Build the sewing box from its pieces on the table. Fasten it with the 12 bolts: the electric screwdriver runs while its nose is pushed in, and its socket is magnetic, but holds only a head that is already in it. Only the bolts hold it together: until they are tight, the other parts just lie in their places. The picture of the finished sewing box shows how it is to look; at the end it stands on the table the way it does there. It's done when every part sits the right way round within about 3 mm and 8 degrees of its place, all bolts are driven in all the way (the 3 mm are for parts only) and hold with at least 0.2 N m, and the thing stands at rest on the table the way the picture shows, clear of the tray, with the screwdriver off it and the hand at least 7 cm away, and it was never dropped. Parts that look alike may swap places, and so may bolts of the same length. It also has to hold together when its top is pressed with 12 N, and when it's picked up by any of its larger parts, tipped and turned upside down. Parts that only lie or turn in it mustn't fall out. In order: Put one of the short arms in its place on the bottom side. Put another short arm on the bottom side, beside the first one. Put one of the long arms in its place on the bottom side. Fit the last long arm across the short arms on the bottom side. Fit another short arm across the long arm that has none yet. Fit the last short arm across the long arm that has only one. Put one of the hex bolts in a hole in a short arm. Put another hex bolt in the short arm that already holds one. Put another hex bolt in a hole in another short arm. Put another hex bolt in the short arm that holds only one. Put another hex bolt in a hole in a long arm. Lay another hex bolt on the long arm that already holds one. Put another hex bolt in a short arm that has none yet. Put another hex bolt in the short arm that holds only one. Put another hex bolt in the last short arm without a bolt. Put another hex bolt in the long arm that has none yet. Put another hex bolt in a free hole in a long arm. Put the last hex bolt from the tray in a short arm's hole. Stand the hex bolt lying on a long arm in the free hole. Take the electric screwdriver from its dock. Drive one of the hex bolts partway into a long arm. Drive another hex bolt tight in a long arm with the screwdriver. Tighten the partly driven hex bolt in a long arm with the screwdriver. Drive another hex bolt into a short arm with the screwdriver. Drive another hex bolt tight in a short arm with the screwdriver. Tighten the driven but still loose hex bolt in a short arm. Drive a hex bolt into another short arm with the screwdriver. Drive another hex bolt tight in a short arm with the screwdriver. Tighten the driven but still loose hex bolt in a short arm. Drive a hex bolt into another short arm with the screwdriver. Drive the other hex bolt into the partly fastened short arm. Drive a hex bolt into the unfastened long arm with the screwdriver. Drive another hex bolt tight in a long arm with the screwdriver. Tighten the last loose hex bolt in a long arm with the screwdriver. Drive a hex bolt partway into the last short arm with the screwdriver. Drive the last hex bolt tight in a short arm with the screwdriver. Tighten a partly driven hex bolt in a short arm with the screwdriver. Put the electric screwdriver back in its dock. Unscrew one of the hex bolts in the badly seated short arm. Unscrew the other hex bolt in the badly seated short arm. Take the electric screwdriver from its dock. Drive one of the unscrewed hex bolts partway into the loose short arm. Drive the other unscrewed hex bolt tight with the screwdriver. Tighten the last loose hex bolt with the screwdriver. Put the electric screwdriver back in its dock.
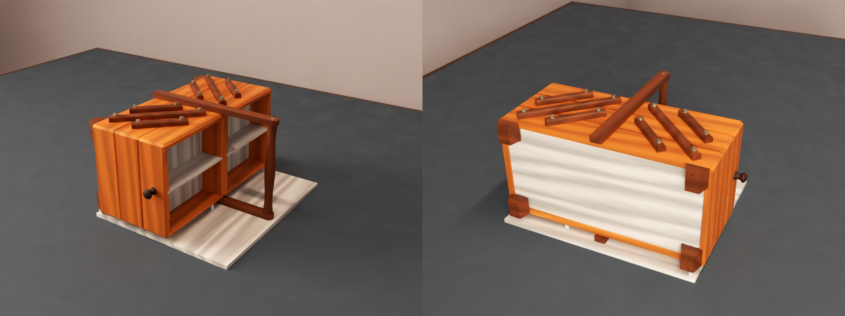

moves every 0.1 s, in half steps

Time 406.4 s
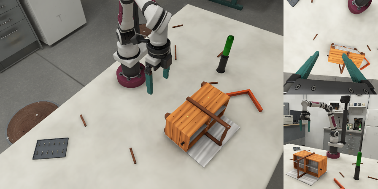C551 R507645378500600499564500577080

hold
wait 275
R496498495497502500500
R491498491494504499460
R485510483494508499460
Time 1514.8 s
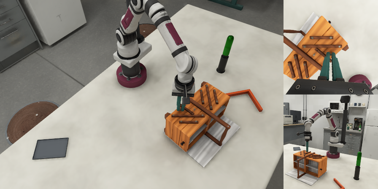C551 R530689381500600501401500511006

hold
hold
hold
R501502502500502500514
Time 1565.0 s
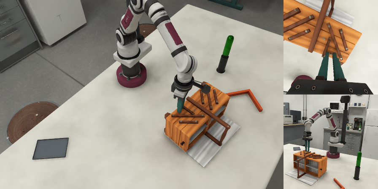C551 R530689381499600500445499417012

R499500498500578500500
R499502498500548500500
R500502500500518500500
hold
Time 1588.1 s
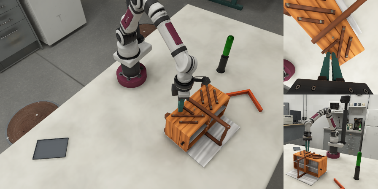C551 R531689381499600499498499400006

R503500500500418500500
R501500502500416500500
R501500502502416499500
R501500502502418499500
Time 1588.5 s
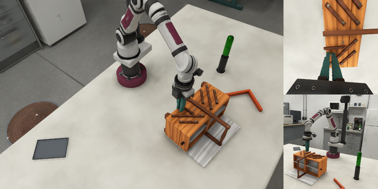C551 R531689382499600498563499422006

R501500502502418499500
R501500502500416500500
R501500502500416500500
R501500502500418500500
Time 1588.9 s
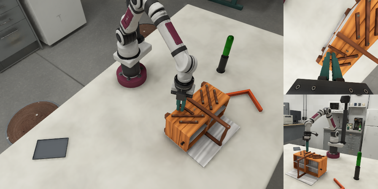C551 R531689382500600497596500474006

R501500502503418500500
R501500502503418500500
R500500503500418500500
R500500503500416500500
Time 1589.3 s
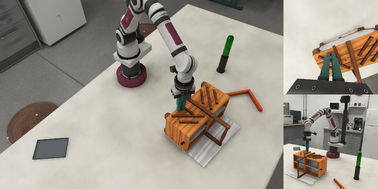C551 R530689382500600498596500527006

R500500503501416502500
R500500503501418502500
R498500501500418500500
R498500501500418500500
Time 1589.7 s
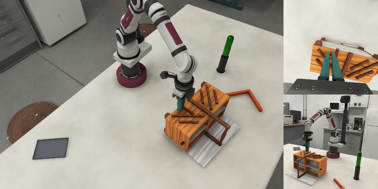C551 R530689382501600498563501578006

R498500501501418502500
R498500501501416502500
R498500501500416500500
R498500501498418501500
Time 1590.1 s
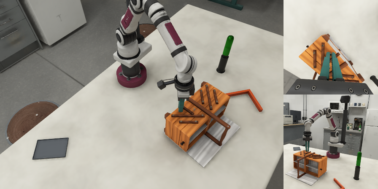C551 R530689382502600500498500600006

R498500501500418503500
R500500500501416502500
R500500500500416500500
R499500498500418500500
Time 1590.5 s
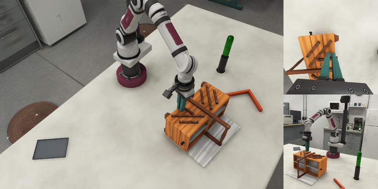C551 R530689382501600501440500580006

R500500500500418500500
R500502500500418500500
R499502498499418498500
R499502498499422498500
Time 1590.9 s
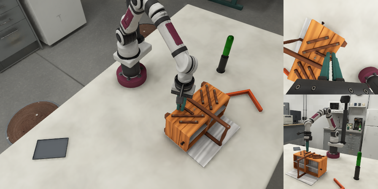C551 R530689381500600501405500531006

R499502498498452501500
R499502498498482501500
hold
hold
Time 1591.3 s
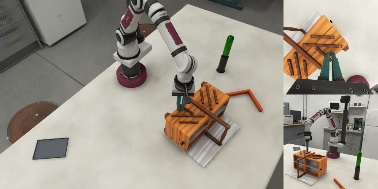C551 R530689381500600501400500509006

R499502498500502500515
R499502498500502500506
hold
R500500500
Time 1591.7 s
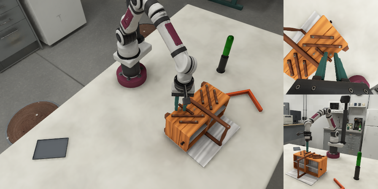C551 R530689381500600501400500509017

hold
hold
hold
hold
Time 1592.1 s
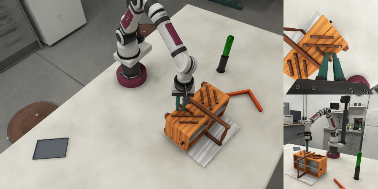C551 R530689381500600501400500510012

hold
hold
hold
hold
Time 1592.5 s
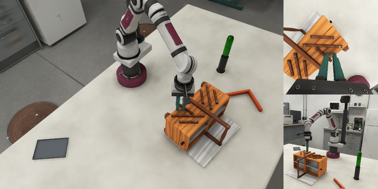C551 R530689381500600501400500510012

R500500500500508500500
R500500500500536500500
R500500500500566500500
R500500500500582500500
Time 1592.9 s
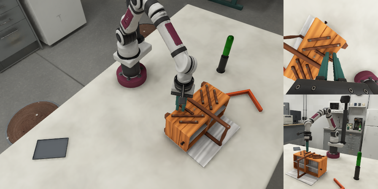C551 R530689381500600501404500528012

R500498500500584500500
R500498500500584500500
R500500500500584500500
R500500500501582502500
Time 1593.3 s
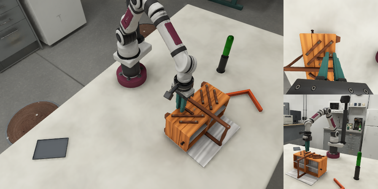C551 R529689382501600500438501578012

R500500500501582502500
R500500500500584500500
R500500500500584500500
R498500501500584500500
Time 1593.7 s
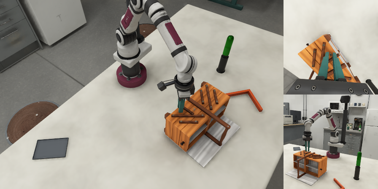C551 R530689382501600500503500600012

R498500501500582500500
R500500500500582500500
R502500499500584500500
R502500499502584499500
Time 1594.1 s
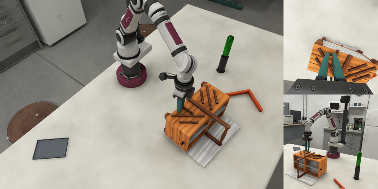C551 R530689382501600499561501579012

R500500500502582499500
R500500500500584500500
R500502500500584500500
R498502501500582500500
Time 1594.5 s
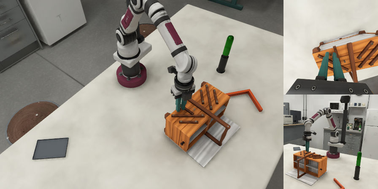C551 R530689382500600498596500529012

R498500501500582500500
R500500500500584500500
R500498500500584500500
R500498500500584500500
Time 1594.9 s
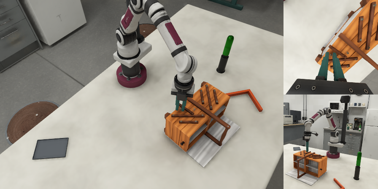C551 R530689382499600498595500468012

R500500500500582500500
R500502500500582500500
R500500500499584498500
R500498500499584498500
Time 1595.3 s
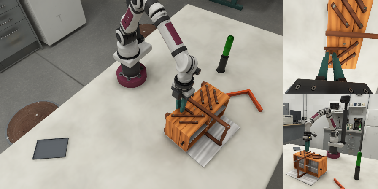C551 R531689382499600498559499419012

R500498500500584500500
R500500500502584499500
R500500500500584500500
R499500498500582500500
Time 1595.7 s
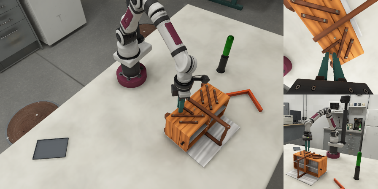C551 R530689381499600499500499400012

R500502500500582500500
R500502500500584500500
R500500500500584500500
R500500500500584500500
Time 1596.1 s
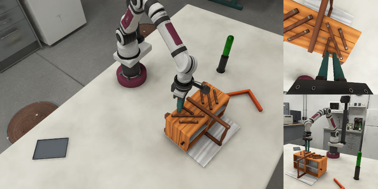C551 R530689381499600500442499418012

R500500500500574500500
R500500500500544500500
hold
hold
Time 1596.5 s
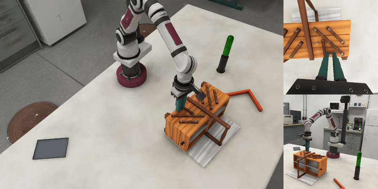C551 R530689381499600501417500444012

hold
hold
hold
hold
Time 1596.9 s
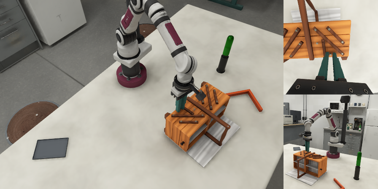C551 R530689381499600501418500443012

hold
hold
hold
hold
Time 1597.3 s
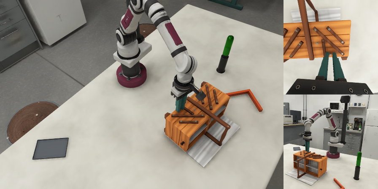C551 R530689381499600501418500443012

hold
hold
hold
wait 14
R501500502
